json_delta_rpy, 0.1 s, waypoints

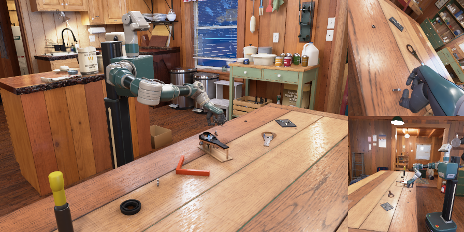R 544 8 45, 4 -13 -99, 96 29 0, 3, tips 17 34 102, 19 60 103, 6 44 72, -10 40 63, -22 40 57. Base. Camera 1037 -1304 558, -47 83 -30, 88 48 -4

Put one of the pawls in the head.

{"arm": {"position": {"x": -1.1, "y": -0.7, "z": -2.2}, "rotation": {"roll": -4.8, "pitch": -1.7, "yaw": -12.9}, "grip": 0.05, "thumb": {"thumb_x": -1.0, "thumb_y": -9.0, "thumb_z": 3.0}, "index": {"index_x": -2.0, "index_y": 9.0, "index_z": 5.0}, "middle": {"middle_x": 0.0, "middle_y": 0.0, "middle_z": 2.0}, "ring": {"ring_x": 0.0, "ring_y": 0.0, "ring_z": 2.0}, "little": {"little_x": 1.0, "little_y": -1.0, "little_z": 2.0}}, "base": {"forward": 0.5, "left": -0.8, "turn_left": 0.0}}
